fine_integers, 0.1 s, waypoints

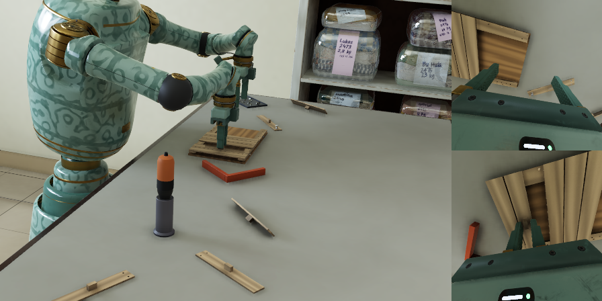R 464 26 38, 0 0 -100, 2 100 0, 18. L 450 299 106, 0 0 -100, 0 100 0, 110. Base. Camera 890 -1637 643, -23 91 -34, 96 26 6
46414,2590,3807,266,31383,-68,1754,45011,29945,10578,3,-31396,30,11000,0,0,0

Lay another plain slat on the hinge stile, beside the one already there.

46190,2422,7364,-691,31366,-60,2354,44989,29914,10616,5,-31399,29,11000,2,65,-1
